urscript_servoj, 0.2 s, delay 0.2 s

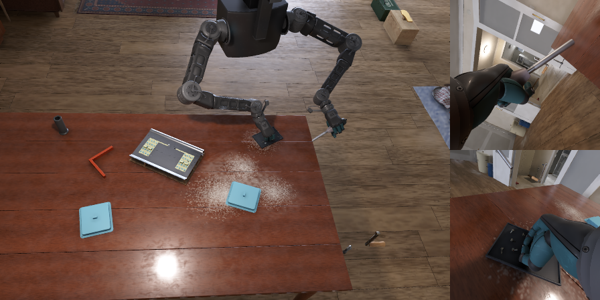R joints 61 38 -102 113 17 -54 96, 438 -16 -2, -4 27 -96, 99 17 0, 0, tips 18 37 105, 19 54 107, 6 44 71, -10 41 63. L joints 67 59 -97 110 -14 -59 74, 618 279 120, 58 37 -73, -82 31 -49, 0, tips 36 -63 103, 19 -35 71, 6 -33 71, -9 -30 65. Torso joints 399. Base. Camera 1391 -763 1419, -53 27 -80, 35 93 8
servoj([1.0708, 0.6708, -1.7750, 1.9797, 0.3003, -0.9409, 1.6814]) # right
rq_move(255) # right
set_thumb([0.018, 0.037, 0.105]) # right
set_index([0.019, 0.054, 0.107]) # right
set_middle([0.006, 0.044, 0.071]) # right
set_ring([-0.010, 0.041, 0.063]) # right
servoj([1.1692, 1.0213, -1.7003, 1.9245, -0.2435, -1.0324, 1.2994]) # left
rq_move(255) # left
set_thumb([0.036, -0.063, 0.103]) # left
set_index([0.019, -0.035, 0.071]) # left
set_middle([0.006, -0.033, 0.071]) # left
set_ring([-0.009, -0.030, 0.065]) # left
set_torso([0.399])
set_base([0.000, 0.000, 0.0000])

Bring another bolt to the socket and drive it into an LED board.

servoj([1.0911, 0.6841, -1.7606, 2.0123, 0.3340, -0.9634, 1.6646]) # right
set_thumb([0.018, 0.039, 0.105]) # right
set_index([0.019, 0.052, 0.106]) # right
set_middle([0.007, 0.044, 0.067]) # right
set_ring([-0.010, 0.042, 0.060]) # right
servoj([1.1712, 1.0230, -1.6993, 1.9262, -0.2375, -1.0306, 1.2973]) # left
set_thumb([0.035, -0.064, 0.102]) # left
set_index([0.021, -0.044, 0.057]) # left
set_middle([0.005, -0.047, 0.059]) # left
set_ring([-0.010, -0.043, 0.052]) # left
set_base([0.000, 0.000, -0.0004])
